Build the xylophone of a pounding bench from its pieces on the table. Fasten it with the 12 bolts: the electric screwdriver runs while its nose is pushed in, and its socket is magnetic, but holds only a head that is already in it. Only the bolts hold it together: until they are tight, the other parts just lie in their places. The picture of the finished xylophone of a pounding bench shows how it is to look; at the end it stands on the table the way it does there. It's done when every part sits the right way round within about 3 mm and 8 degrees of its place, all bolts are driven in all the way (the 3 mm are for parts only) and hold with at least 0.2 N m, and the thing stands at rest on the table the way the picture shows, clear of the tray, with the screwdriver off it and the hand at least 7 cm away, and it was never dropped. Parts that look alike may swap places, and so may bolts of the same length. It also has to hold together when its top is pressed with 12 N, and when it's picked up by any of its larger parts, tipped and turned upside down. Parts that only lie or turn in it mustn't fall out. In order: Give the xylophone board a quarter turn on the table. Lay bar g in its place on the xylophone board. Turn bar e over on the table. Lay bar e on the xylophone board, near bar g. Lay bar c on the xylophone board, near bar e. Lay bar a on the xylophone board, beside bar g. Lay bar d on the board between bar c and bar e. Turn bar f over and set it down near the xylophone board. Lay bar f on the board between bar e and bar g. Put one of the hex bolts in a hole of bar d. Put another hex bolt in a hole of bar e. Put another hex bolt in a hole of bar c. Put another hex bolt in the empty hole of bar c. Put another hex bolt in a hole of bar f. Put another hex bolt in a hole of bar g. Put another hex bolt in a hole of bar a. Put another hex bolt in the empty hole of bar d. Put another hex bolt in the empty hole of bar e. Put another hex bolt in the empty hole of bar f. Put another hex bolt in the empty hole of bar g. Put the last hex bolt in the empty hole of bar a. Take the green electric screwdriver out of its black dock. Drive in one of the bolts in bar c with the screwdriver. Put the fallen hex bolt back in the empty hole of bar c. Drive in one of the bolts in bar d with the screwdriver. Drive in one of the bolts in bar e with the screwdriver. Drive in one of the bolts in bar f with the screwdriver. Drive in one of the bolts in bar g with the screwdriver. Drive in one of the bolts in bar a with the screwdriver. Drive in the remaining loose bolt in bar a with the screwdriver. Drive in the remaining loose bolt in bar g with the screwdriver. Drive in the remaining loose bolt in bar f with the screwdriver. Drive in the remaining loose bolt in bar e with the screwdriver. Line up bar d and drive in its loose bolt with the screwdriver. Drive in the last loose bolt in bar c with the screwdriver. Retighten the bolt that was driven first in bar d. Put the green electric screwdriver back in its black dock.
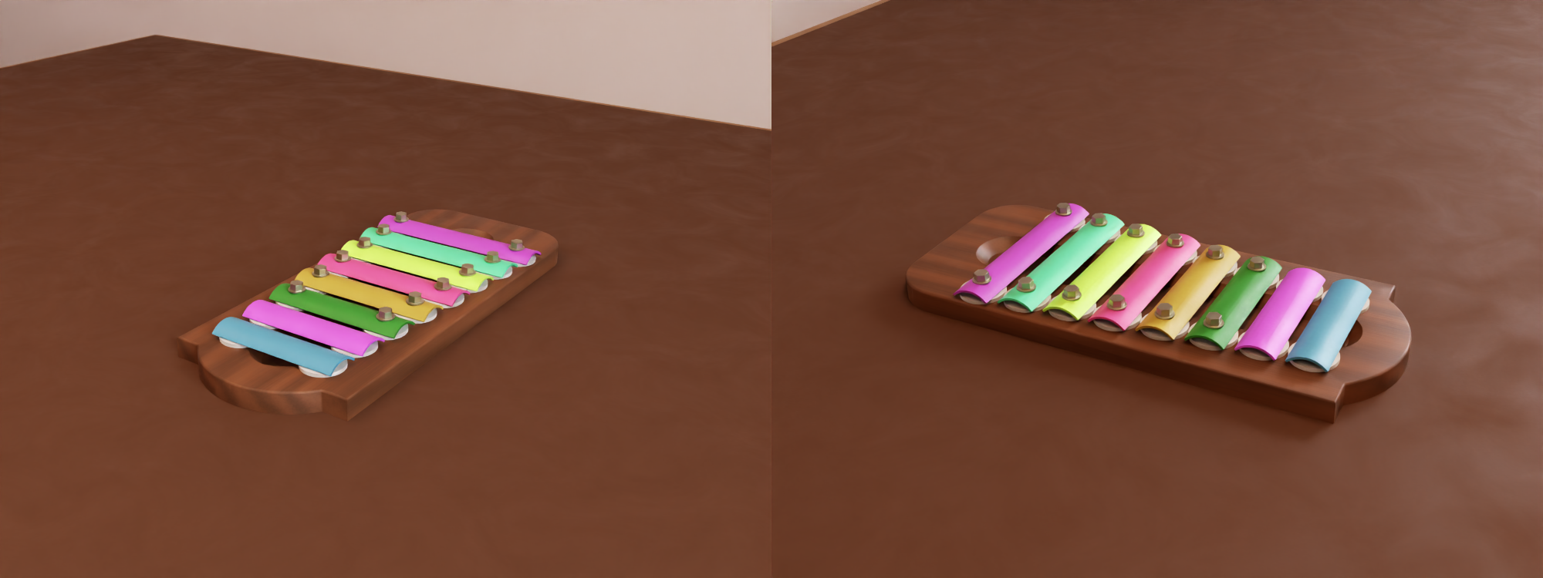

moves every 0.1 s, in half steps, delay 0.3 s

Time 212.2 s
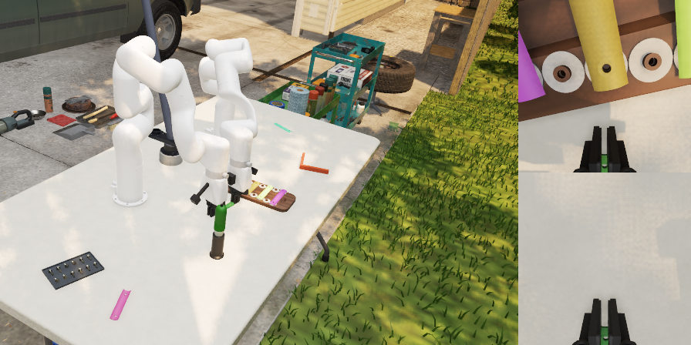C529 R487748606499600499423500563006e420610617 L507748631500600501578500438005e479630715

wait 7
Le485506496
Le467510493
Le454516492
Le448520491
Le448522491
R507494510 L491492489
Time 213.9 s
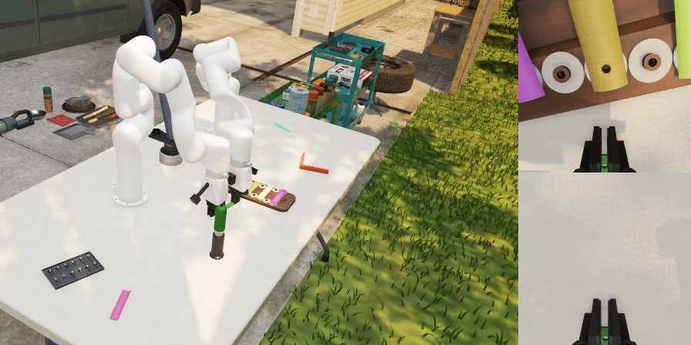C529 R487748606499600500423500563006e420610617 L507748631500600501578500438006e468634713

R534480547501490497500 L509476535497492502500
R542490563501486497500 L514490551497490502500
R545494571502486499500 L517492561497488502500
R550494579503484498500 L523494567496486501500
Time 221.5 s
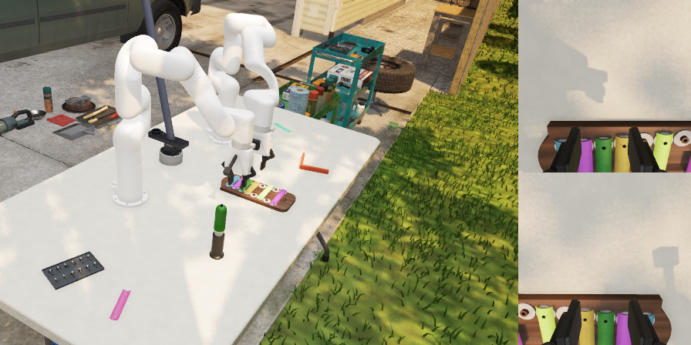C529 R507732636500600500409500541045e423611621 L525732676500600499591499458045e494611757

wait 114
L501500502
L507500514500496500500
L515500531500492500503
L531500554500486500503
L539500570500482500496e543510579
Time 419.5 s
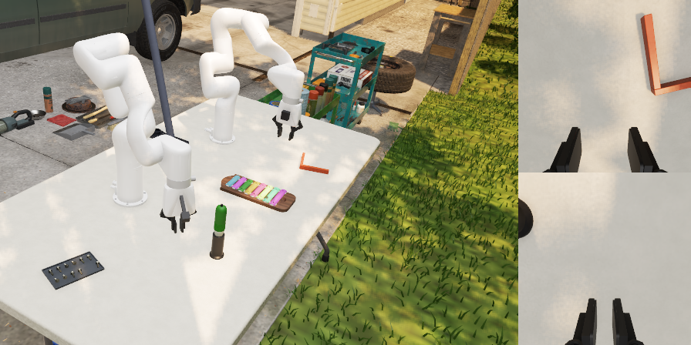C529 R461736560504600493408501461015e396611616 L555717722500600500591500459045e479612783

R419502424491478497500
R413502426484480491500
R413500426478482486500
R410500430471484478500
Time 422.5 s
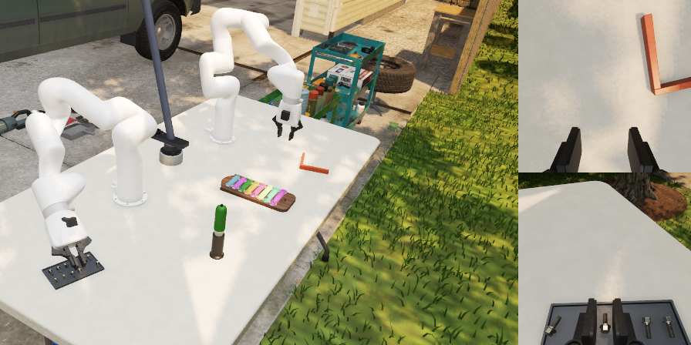C529 R398742515558550435425499433015e340667637 L555717722500600500591500459045e479612783

R499510498
R500508500
hold
R500502500
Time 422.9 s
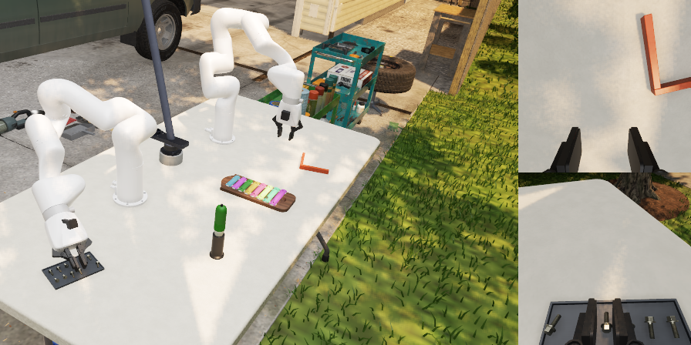C529 R398744515558550435426500433015e339668636 L555717722500600500591500459045e479612783

R500500500502500499493
hold
hold
hold
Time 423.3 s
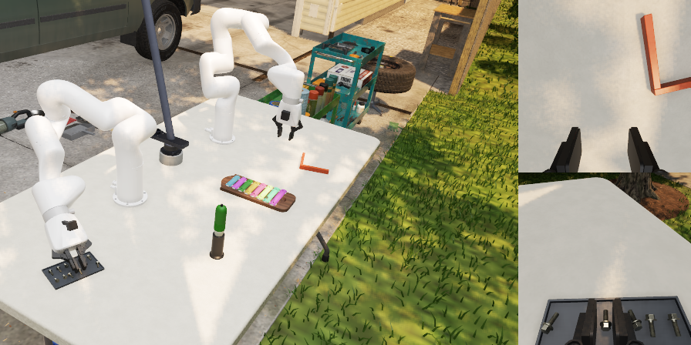C529 R398745515558550435426499433015e339669635 L555717722500600500591500459045e479612783

hold
hold
R500500500500500500496
R500500500500500500504
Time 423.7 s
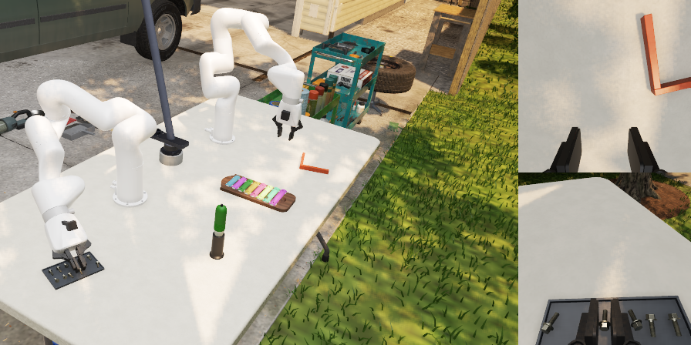C529 R398745515558550436426500433011e339669635 L555717722500600500591500459045e479612783

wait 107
R500498500
R500484500
R503468501502500503500
R521460506513500513500
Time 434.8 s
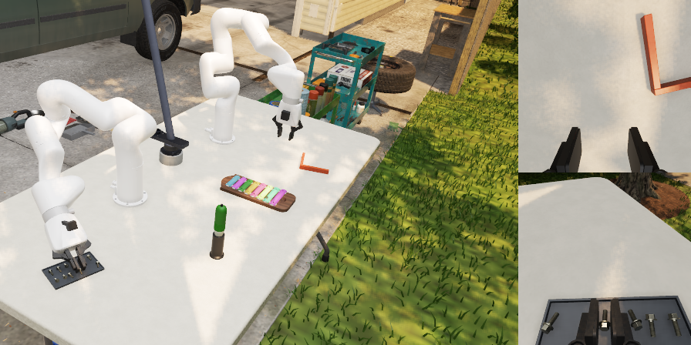C529 R398745515558550436426500433010e339669635 L555717722500600500591500459045e479612783

R542466513528500524500
R568476520540500536500
R580488523550502546500
R590496531555504550500
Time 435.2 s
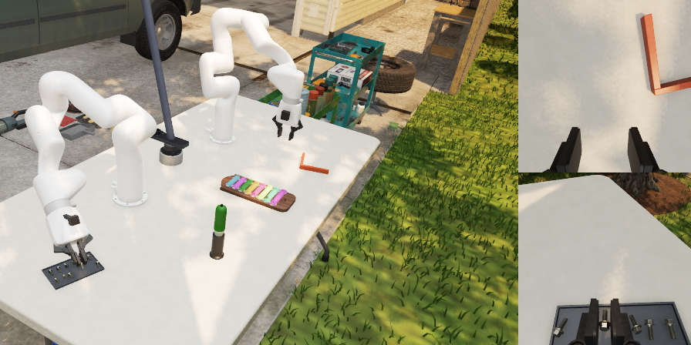C529 R401739516555557439426500433010e341660634 L555717722500600500591500459045e479612783

R594502541556506552500
R594504555554512546500e649438483
R589502566549518537500
R586496572540526528500
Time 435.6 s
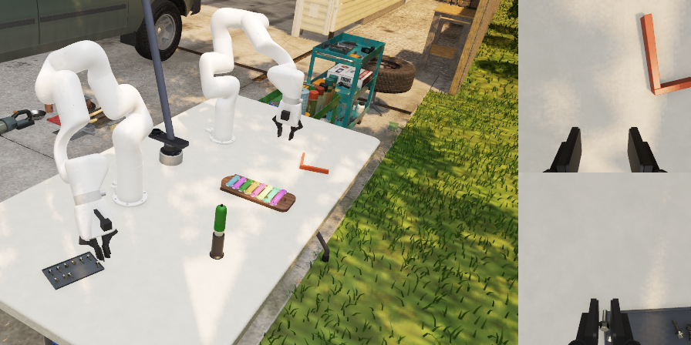C529 R417736521530589465424500436010e372620613 L555717722500600500591500459045e479612783

R585494578534530523500
R581492578527534516500
R579492580523534509500
R580494584518538505500
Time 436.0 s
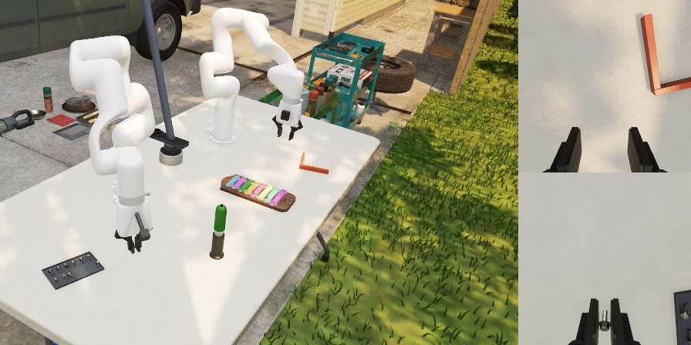C529 R436737535504600493415500448010e396611611 L555717722500600500591500459045e479612783

R577496588515540504500
R572496587514540503500
R572496587514540500500
R572496587512538499500
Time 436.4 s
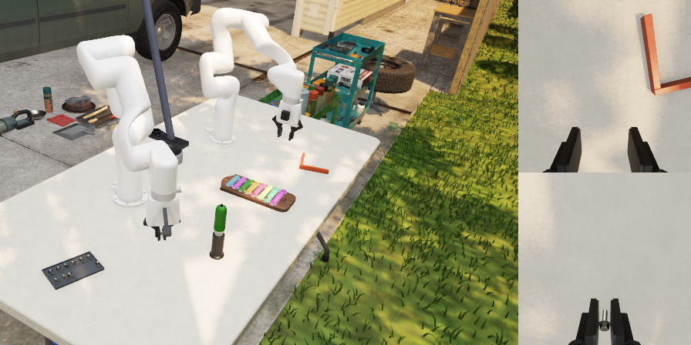C529 R453736552497600508404499472010e401611611 L555717722500600500591500459045e479612783

R576496589511536498500e503500498
R575496587508532497500
R578496585505530497500
R578496585503528498500
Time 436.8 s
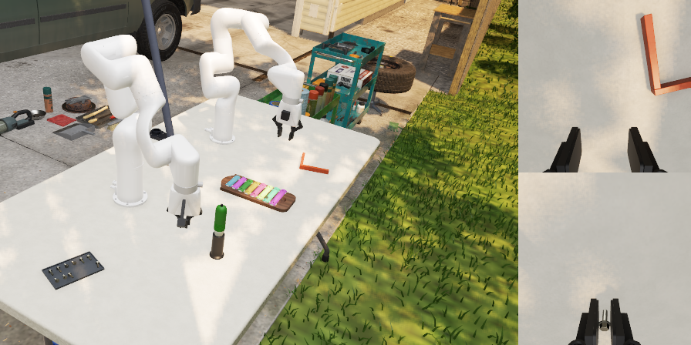C529 R468735571499598517400499500010e403610611 L555717722500600500591500459045e479612783

R579496582503526498500
R578494578501520497500
R581494578496516498500
R582494580494514499500
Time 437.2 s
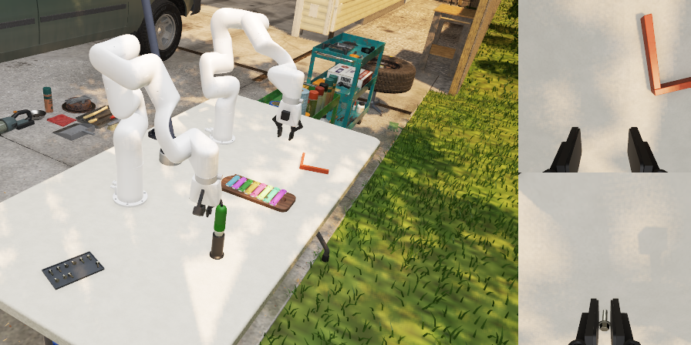C529 R484735590504598521402499521010e407610612 L555717722500600500591500459045e479612783

R580496581496512501500
R578496578494510502500
R580498581491508501500
R579498580489506502500
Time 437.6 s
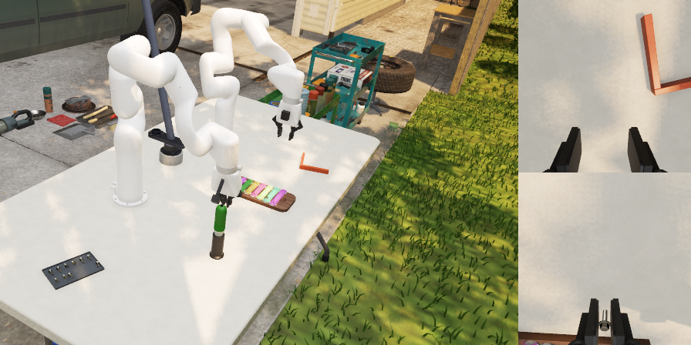C529 R501734606506598518406500533010e416610614 L555717722500600500591500459045e479612783

R580498577491506504500
R577496573492506503500
R568500566492506503500
R546508544
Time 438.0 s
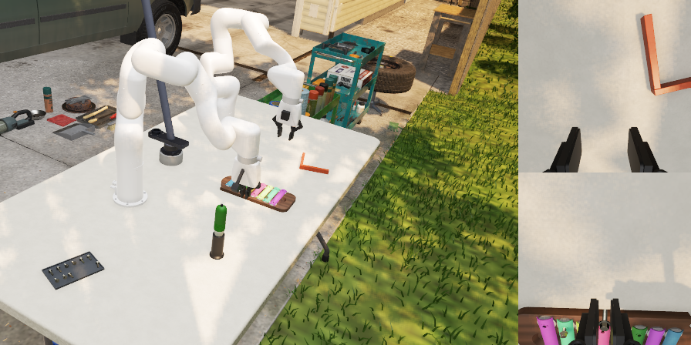C529 R518734623505599512408500538010e428612619 L555717722500600500591500459045e479612783

R525516524497502499500e526514521
R509522506
R502522503
hold
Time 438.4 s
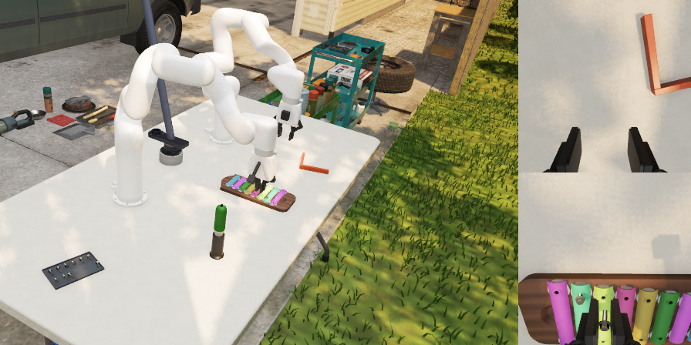C529 R530735635503600507409500541010e439616625 L555717722500600500591500459045e479612783

R499506498
R500500500
hold
hold
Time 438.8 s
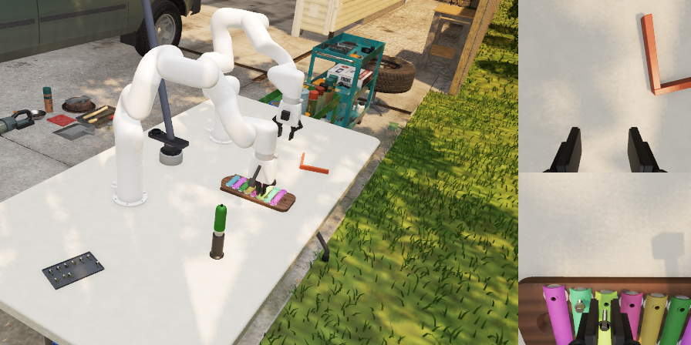C529 R531738636504600507409501542010e442618627 L555717722500600500591500459045e479612783

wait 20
R499502498499500498500
R496506498498500497500
R494508499498500494500
R497506499498500494500
